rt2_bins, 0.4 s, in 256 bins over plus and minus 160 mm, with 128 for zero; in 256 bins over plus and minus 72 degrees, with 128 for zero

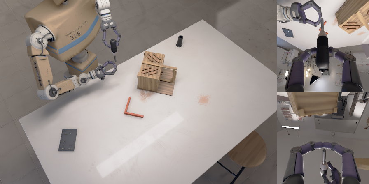R 366 -19 968, 60 78 19, -80 60 5, 0, tips 0 -7 129, 0 6 130. L 359 -17 1146, 48 -36 -80, 59 80 0, 28, tips 0 22 145, 0 -23 146. Base. Camera 996 -780 2135, -28 47 -84, 85 52 0

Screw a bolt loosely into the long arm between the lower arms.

0 128 133 130 129 127 127 255 128 128 128 128 128 128 128 128 126 128 128 128 229 128 128 128 128 128 128 128 128 128
